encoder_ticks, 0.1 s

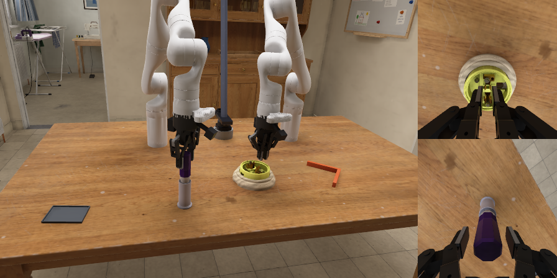R joints 12 33 8 88 -4 60 48, 555 -264 171, 0 0 -100, 79 -62 0, 57. L joints 53 38 26 91 -19 55 -35, 464 25 128, 1 0 -100, 24 -97 0, 14. Camera 1357 -371 578, -90 20 -39, 20 98 4
2188,2423,2134,3045,1998,2729,2596,57,2655,2481,2348,3080,1831,2677,1651,14

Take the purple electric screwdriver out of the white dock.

2188,2423,2134,3045,1998,2729,2596,16,2655,2481,2348,3080,1831,2676,1651,14
